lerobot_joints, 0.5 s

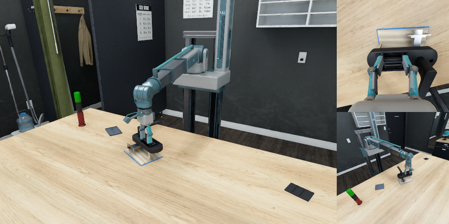R joints -9 83 169 137 0 -84 -151, 800 114 865, 0 0 -100, -35 -94 0, 49. Torso joints 690. Base. Camera 1584 741 1378, -79 -50 -35, -53 85 -2
{"j1.pos": -8.6, "j2.pos": 83.4, "j3.pos": 168.7, "j4.pos": 136.7, "j5.pos": 0.1, "j6.pos": -84.0, "j7.pos": -150.7, "grip.pos": 51, "t1.pos": 690.0, "forward.pos": 0.0, "left.pos": 0.0, "turn_left.pos": 0.0}

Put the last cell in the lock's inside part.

{"j1.pos": -8.6, "j2.pos": 82.8, "j3.pos": 169.1, "j4.pos": 137.2, "j5.pos": 0.1, "j6.pos": -83.3, "j7.pos": -150.6, "grip.pos": 43, "t1.pos": 690.0, "forward.pos": 0.0, "left.pos": 0.2, "turn_left.pos": 0.0}
